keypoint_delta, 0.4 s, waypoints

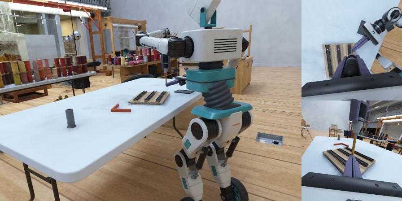R 119 318 1615, -87 15 -46, -47 0 88, 2. L 109 178 1610, 0 100 0, 99 0 -12, 37. Base. Camera 409, -1 26 96, 100 5 0

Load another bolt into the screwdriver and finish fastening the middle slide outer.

R501500501497498503501498495 L501503502471500514527499481 B500500500
